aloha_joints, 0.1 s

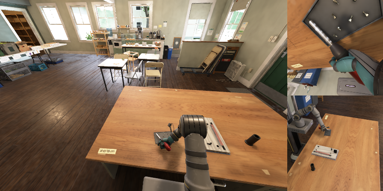R joints -5 49 -15 103 48 84 36, 360 117 62, -39 92 3, -29 -9 -95, 0, tips 31 55 86, 17 29 60, 4 28 60. Torso joints 505. Base. Camera 27 170 733, 80 11 -59, 13 -99 0
[-0.092, 0.855, -0.257, 1.803, 0.832, 1.462, 0.629, 0.00, 0.031, 0.055, 0.086, 0.017, 0.029, 0.060, 0.004, 0.028, 0.060, 0.505, 0.000, 0.000, 0.000]

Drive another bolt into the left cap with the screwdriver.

[-0.095, 0.862, -0.255, 1.786, 0.833, 1.465, 0.641, 0.00, 0.028, 0.063, 0.079, 0.018, 0.036, 0.042, 0.004, 0.039, 0.046, 0.505, 0.000, 0.000, 0.000]
